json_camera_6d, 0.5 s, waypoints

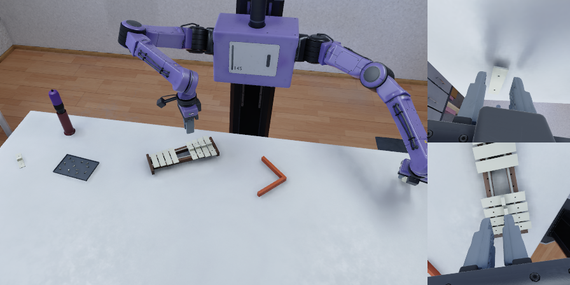R -90 -54 1278, 1 70 72, -35 -67 65, 16. L 702 123 1261, 24 29 93, -89 -32 32, 34. Base. Camera 1040, -1 -70 -72
{"right": {"position": [-0.090, -0.054, 1.278], "rotation": [-0.937, 0.256, -0.236, -0.348, -0.671, 0.655], "gripper": 0.016}, "left": {"position": [0.702, 0.123, 1.261], "rotation": [-0.391, 0.903, -0.179, -0.890, -0.321, 0.324], "gripper": 0.034}, "base": [0.000, 0.000, 0.000]}

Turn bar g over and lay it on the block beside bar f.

{"right": {"position": [-0.090, -0.054, 1.278], "rotation": [-0.937, 0.262, -0.230, -0.349, -0.670, 0.656], "gripper": 0.016}, "left": {"position": [0.707, 0.131, 1.282], "rotation": [-0.390, 0.903, -0.179, -0.890, -0.321, 0.324], "gripper": 0.034}, "base": [0.000, 0.000, 0.000]}
